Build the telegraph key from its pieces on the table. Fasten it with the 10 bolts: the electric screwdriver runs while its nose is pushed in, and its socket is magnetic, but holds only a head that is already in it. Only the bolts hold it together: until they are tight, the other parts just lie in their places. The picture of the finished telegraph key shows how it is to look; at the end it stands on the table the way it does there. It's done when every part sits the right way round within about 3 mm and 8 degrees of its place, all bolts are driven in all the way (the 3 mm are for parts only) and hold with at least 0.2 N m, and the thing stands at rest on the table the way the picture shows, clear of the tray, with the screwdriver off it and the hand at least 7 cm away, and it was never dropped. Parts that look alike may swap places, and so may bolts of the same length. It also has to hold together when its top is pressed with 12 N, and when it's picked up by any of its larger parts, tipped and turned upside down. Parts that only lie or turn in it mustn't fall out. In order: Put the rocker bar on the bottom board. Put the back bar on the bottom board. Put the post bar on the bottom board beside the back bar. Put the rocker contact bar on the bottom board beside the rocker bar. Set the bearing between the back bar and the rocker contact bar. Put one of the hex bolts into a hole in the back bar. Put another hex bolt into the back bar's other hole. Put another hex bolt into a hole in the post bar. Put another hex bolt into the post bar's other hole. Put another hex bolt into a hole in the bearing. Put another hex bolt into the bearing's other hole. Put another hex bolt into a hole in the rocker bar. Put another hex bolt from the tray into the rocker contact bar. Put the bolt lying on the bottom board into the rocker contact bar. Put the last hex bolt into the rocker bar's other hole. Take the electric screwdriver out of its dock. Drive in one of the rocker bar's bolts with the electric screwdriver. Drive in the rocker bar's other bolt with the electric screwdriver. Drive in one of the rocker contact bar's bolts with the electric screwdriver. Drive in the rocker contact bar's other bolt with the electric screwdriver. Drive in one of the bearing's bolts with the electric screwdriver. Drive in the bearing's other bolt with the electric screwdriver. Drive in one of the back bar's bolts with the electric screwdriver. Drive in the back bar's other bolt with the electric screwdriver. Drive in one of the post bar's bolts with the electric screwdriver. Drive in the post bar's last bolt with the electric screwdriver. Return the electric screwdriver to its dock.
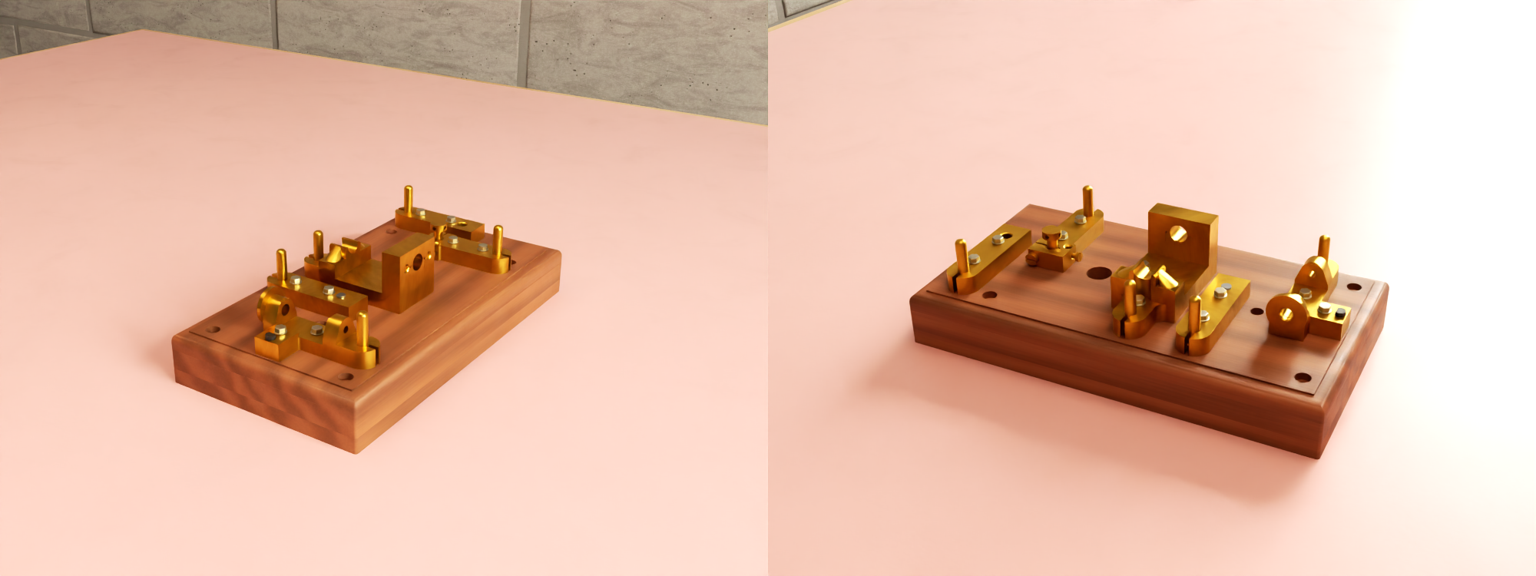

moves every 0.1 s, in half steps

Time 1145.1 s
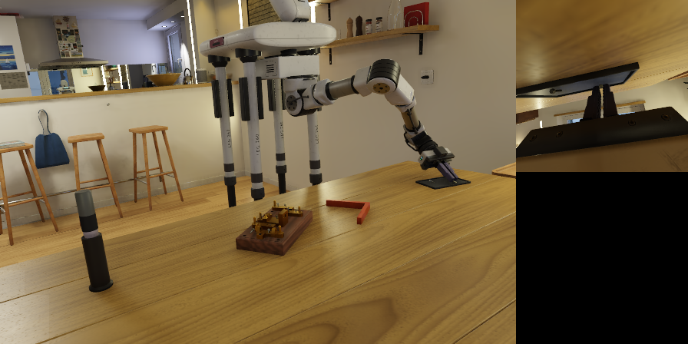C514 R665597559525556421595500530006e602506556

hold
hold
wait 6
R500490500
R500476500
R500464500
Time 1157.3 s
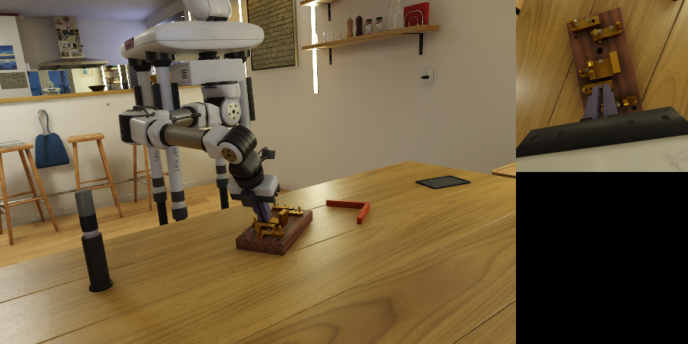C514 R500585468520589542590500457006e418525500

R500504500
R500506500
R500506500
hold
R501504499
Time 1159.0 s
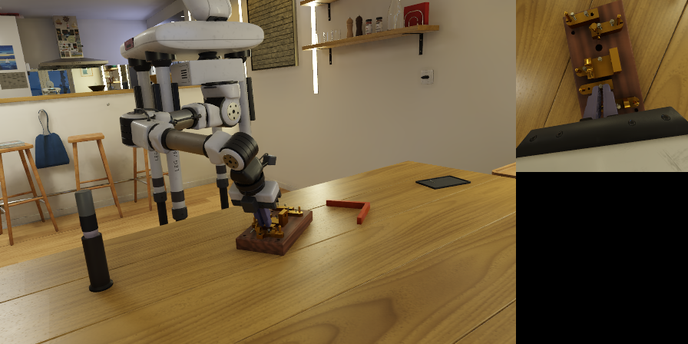C514 R500589468519589542591500458006e418527500

Re500522500
hold
hold
hold
hold
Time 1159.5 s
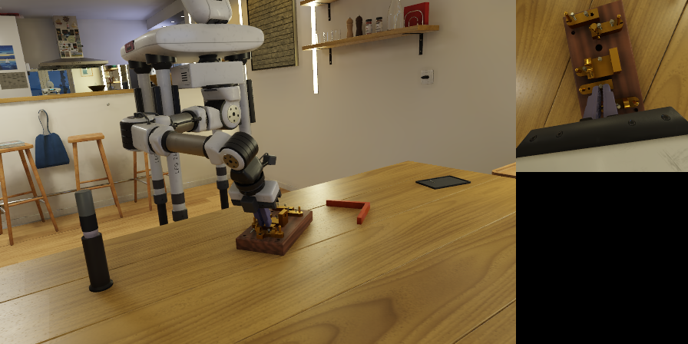C514 R500589468519589542591501458006e418530500

hold
hold
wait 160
R500496500
R500494500
R500490500
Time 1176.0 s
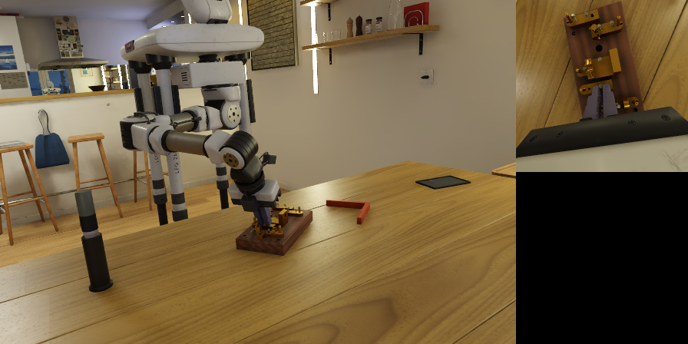C514 R500588468519589542591500458006e418529500

R500488500
R500488500
R500488500
R501490499
R499492499500496500500
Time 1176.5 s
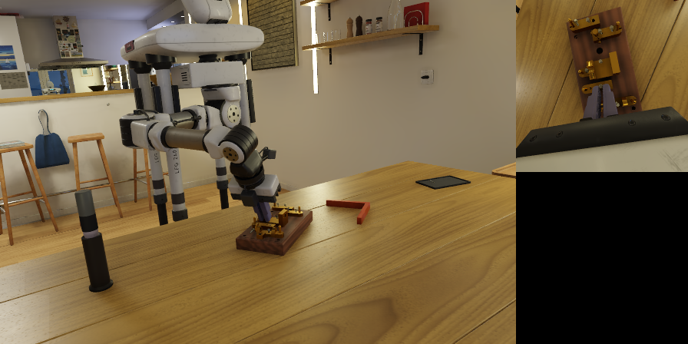C514 R500585468519589542591500458006e418528500

R497496500500490500500
R497500503500484500500
R496502504500476500500
R493502504501468501500
R491502502501464501500
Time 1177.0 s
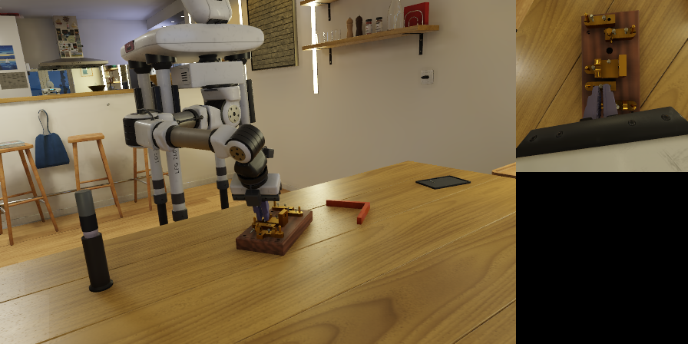C514 R498585469509589545598501479006e421527498

R493502504500464500500
R493500504500464500500
R493500504499462501500e520488489
R494502505499464501500e519472491
R494500505500466500500e517468492
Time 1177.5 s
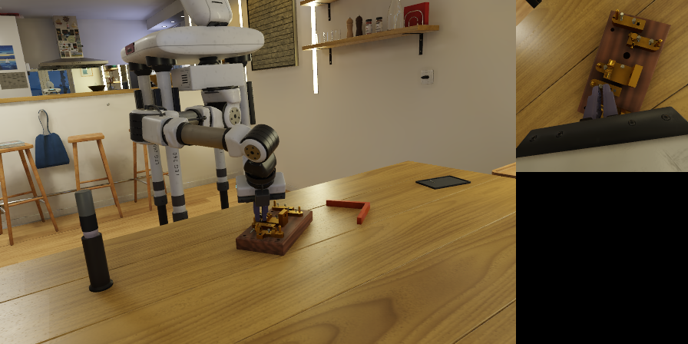C514 R497585470493589545599501513006e426525495

R494498503500470500500
R494502503500474500500
R497500503500480500500e510484496
R497500503500486500500e509476498
R499500501500490500500e507478499
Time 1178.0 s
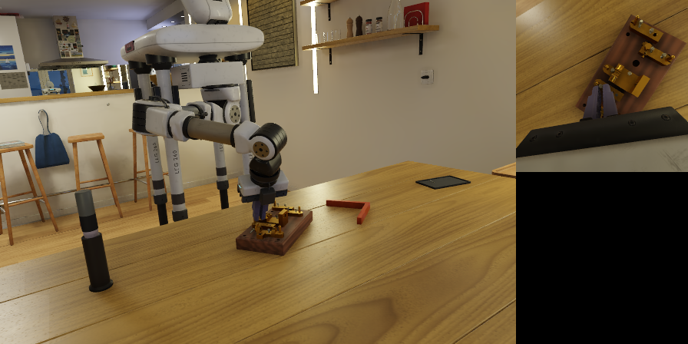C514 R495585471485589543595501532006e429519494

R500500500500494500500
hold
hold
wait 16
R500502500
R500504500501500499500
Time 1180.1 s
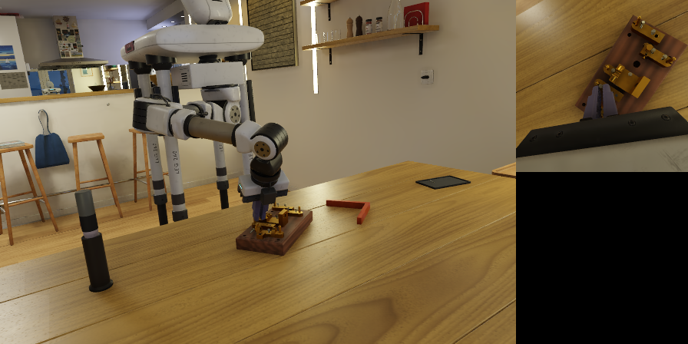C514 R495585471484589543594501534006e430518494

R500504500
R500504500
R500504500
R500504500
R500504500
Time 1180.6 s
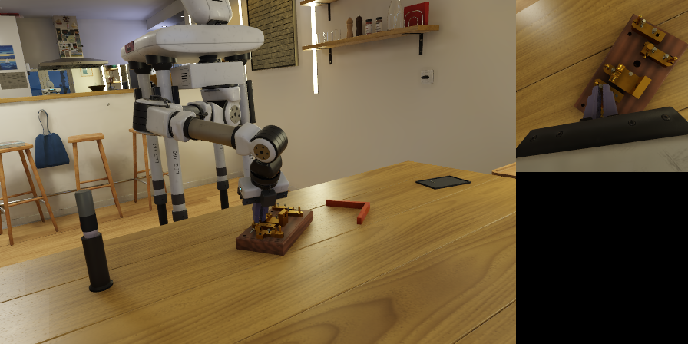C514 R495586471484589543594500534006e430519494

R500504500
hold
R500504500
R500504500
R501506499
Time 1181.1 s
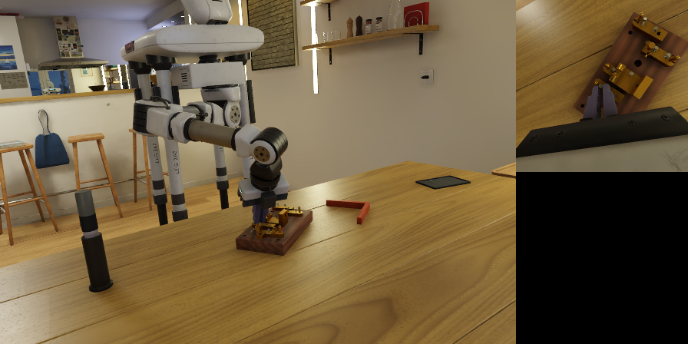C514 R495588471484589543594500534006e430520494

R501506499
R500504500
hold
hold
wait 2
Re494528500
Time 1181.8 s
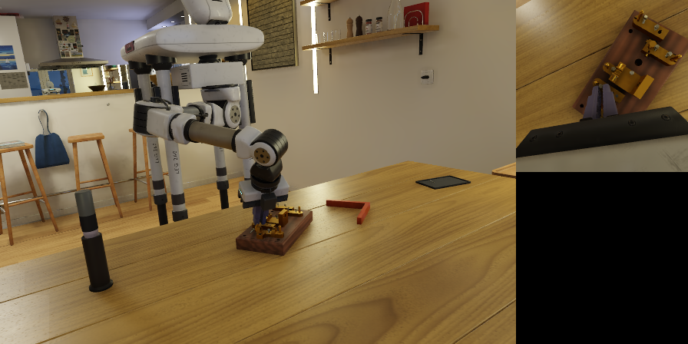C514 R495588470484589543594500534006e430520494

hold
R500504500
hold
hold
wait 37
R500500500500500500504
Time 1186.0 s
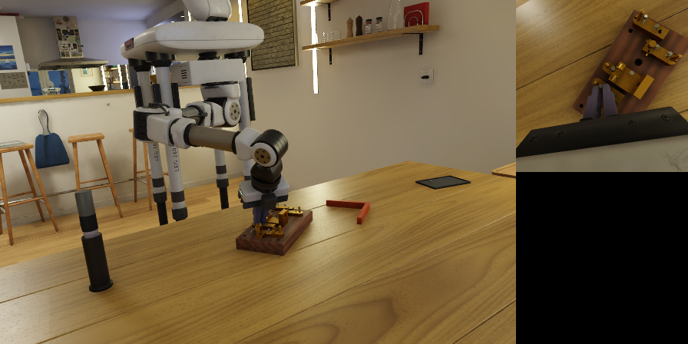C514 R496589470484589543594500534006e429524494

hold
hold
hold
hold
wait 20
R500496500
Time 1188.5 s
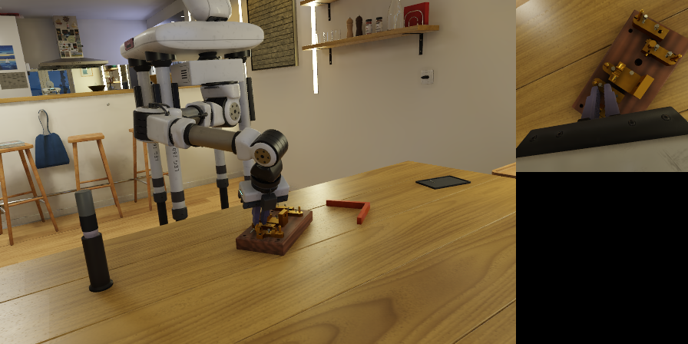C514 R496589470484589543594500534010e429524494

R501486501e500482500
R500476500499504499500e497466503
R495470494496512498500e491458508
R488470487493522498500
R485474478490534498500
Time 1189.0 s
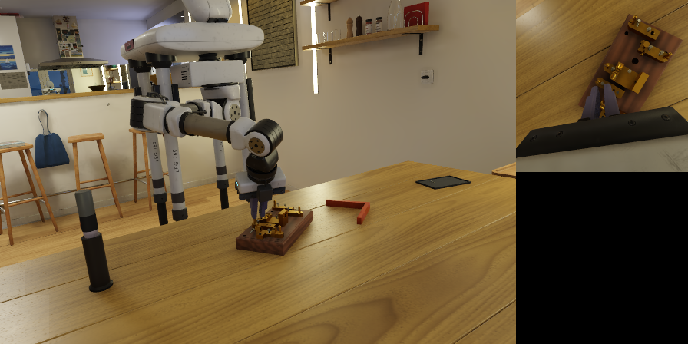C514 R494583469489590542597500525010e427516495

R484486477487544498500
R481496474486552499500
R480500472486554499500
R481500474484550501500
R484500477486544502500
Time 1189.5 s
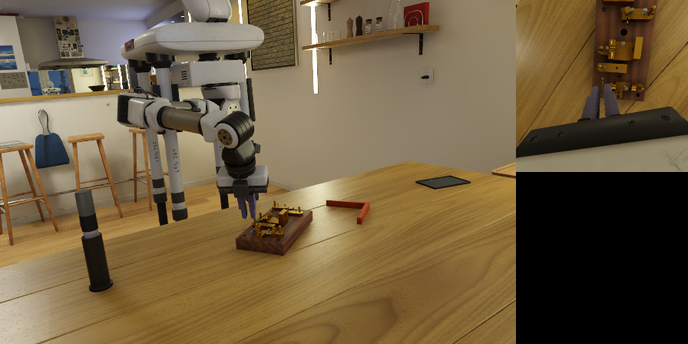C514 R490581462506595530598500480010e417513502

R488502481489538502500
R492504486491528502500
R495506488496518501500
R498508491499510501500
hold
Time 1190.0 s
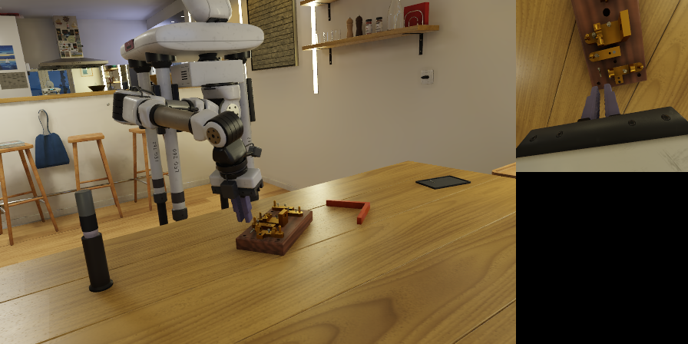C514 R487582458510597522590500457010e414512504

hold
hold
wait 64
R500498500497500500500
R501496501494500503500
R501492504488500505500
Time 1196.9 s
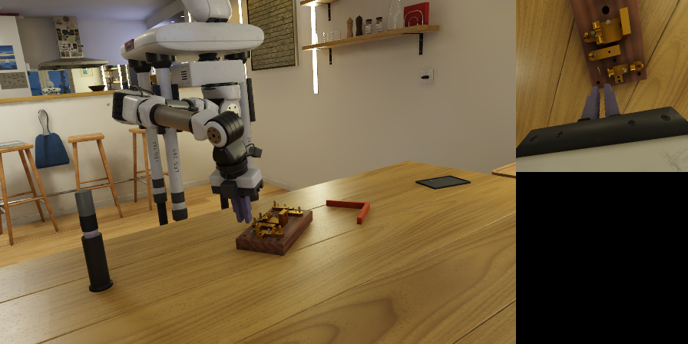C514 R488582458509598520590500457010e414511505

R503494506481500509500
R502496509474500513500
R504498510465500516500
R505498512458502520500
R506500516452502522500e511458503
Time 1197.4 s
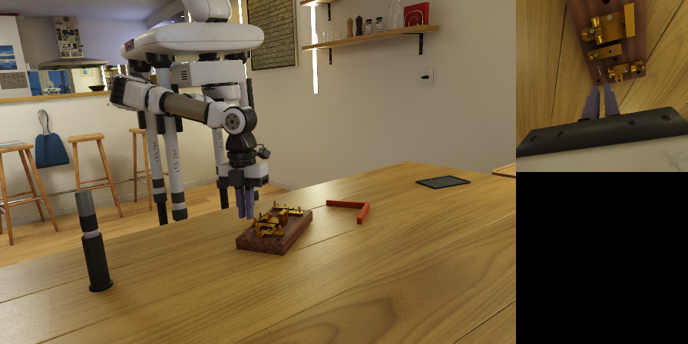C514 R488581460498600497590500457010e414501508

R506500516449500525500e516474494
R505502514452500525500e523490484
R507502513457502521500e526510478
R507500510464502517500
R504500507471500513500
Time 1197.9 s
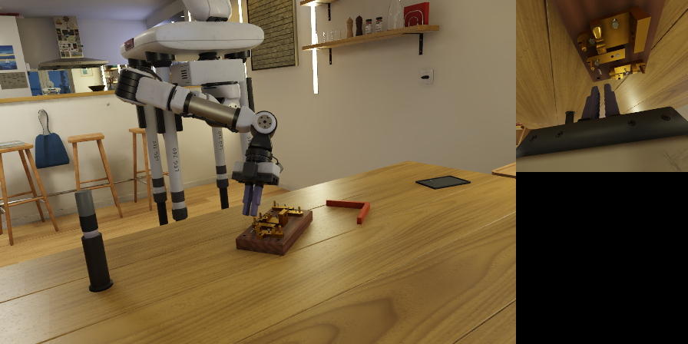C514 R490581464477585453590500456010e420499504

R501502504480500511500
R501502501487500507500
R501502501
hold
hold
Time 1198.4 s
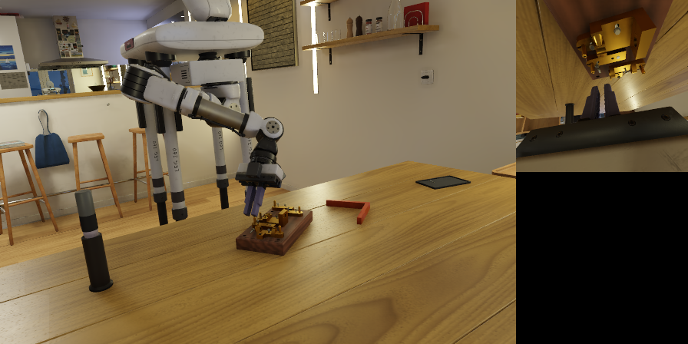C514 R490581465473578444590500456010e424498501

hold
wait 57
R500502500
R500506497500502500500
R500514497
R500524500
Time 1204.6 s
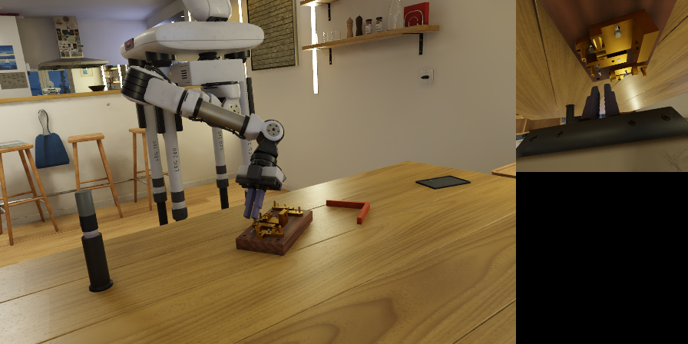C514 R490583465472579445589500455010e425499501

R500530500
R500528500
R500520500
R500514500
R500510500
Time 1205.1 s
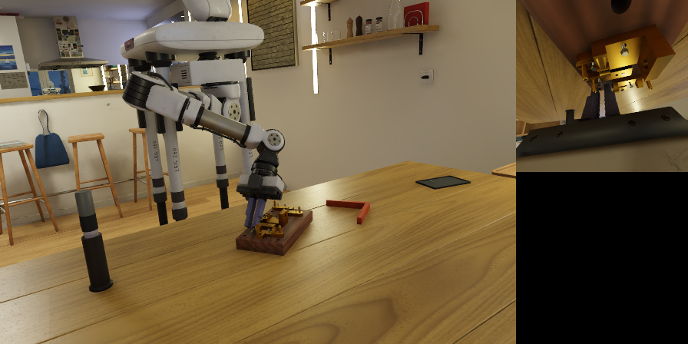C514 R490590465472579445589500455010e426503499

R500506500
R500504500
hold
R500502500500500500497
hold
hold
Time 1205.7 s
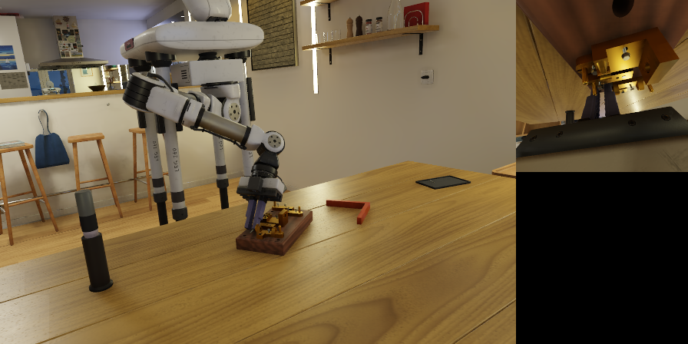C514 R490590465472579445589500455010e426503499

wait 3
R500500500500500500497
hold
hold
R500500500500500500507
hold
hold
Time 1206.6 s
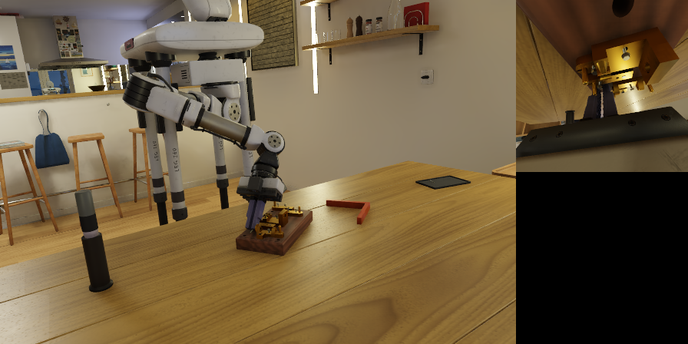C514 R490590465472579445589500455006e426503499

hold
hold
hold
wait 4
Re535444500
hold
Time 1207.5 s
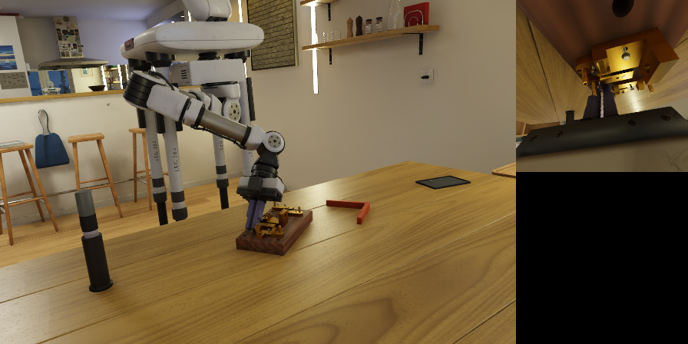C514 R490591465472579445589500455006e429499499

hold
R500502500
hold
hold
hold
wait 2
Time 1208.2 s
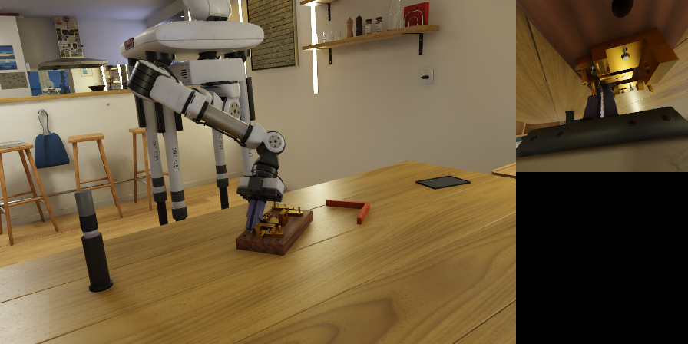C514 R490591465472579445589500455006e430496499

hold
hold
hold
hold
hold
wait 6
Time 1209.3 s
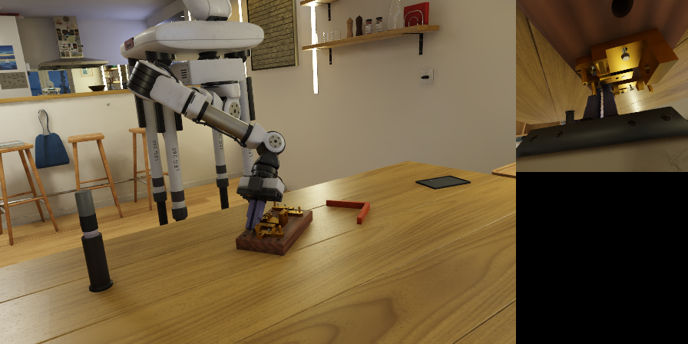C514 R490591465472579445589500455006e430496499

hold
hold
R500498500
R500488500e493502504
R500476500e486500508
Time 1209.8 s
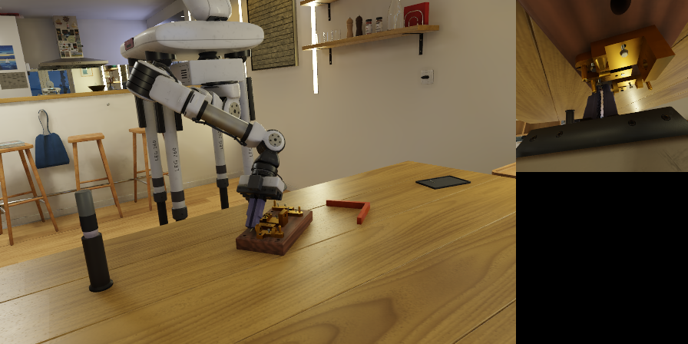C514 R490589465472579445589500455006e429496499

R501466499506500497500
R503464500516500494500
R506472503529500487500
R508482503540500479500
R511490503548500475500e454526521
